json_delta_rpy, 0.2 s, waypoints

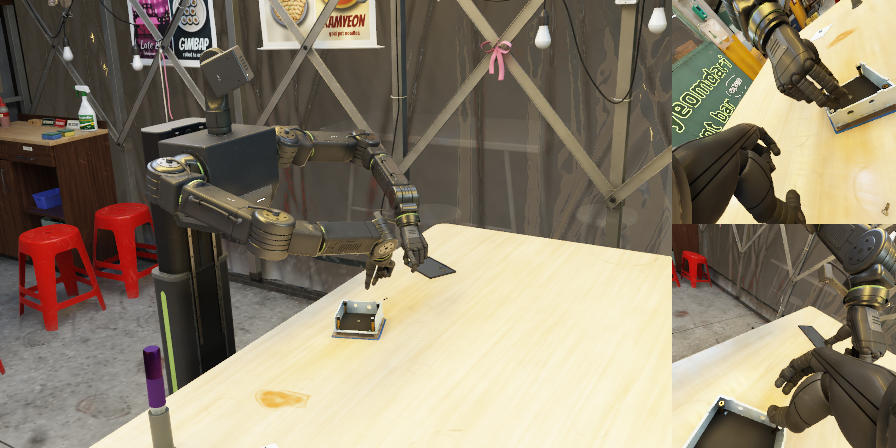R 404 140 106, -29 -7 -96, -22 98 -1, 21, tips 13 22 104, 20 56 105, 5 56 105, -9 34 55, -18 33 50. L 454 266 107, 1 0 -100, -71 71 0, 30, tips 13 -10 91, 13 -69 92, 5 -37 62, -8 -34 55, -18 -33 50. Base. Camera 1329 -1319 837, -55 78 -31, 83 56 -5

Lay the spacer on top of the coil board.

{"right": {"grip": 0.27, "thumb": {"thumb_x": 0.0, "thumb_y": 0.1, "thumb_z": 0.0}, "index": {"index_x": -0.1, "index_y": 0.3, "index_z": -0.2}, "middle": {"middle_x": 0.0, "middle_y": 0.1, "middle_z": 0.0}, "ring": {"ring_x": 0.0, "ring_y": 0.5, "ring_z": -0.4}, "little": {"little_x": 0.2, "little_y": -0.1, "little_z": -0.1}}, "left": {"position": {"x": -0.1, "y": -0.4, "z": -0.2}, "grip": 0.38, "thumb": {"thumb_x": -0.4, "thumb_y": -0.1, "thumb_z": -0.1}, "index": {"index_x": 0.0, "index_y": 0.0, "index_z": 0.1}, "middle": {"middle_x": 0.0, "middle_y": 0.0, "middle_z": -0.2}, "ring": {"ring_x": 0.0, "ring_y": -0.1, "ring_z": 0.0}, "little": {"little_x": -0.8, "little_y": -0.9, "little_z": -0.3}}, "base": {"forward": 1.8, "left": -30.3, "turn_left": 0.0}}
